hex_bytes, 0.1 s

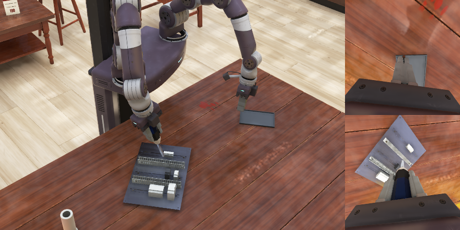R -58 1012 1123, 23 96 16, 66 -28 70, 32. L 296 1151 1442, -10 99 -9, 41 12 90, 2. Base. Camera 1218, 0 64 77, 100 -1 0

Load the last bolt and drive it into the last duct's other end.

81B8F08467627EC81BFED8317D27EC827832713FFF800800800
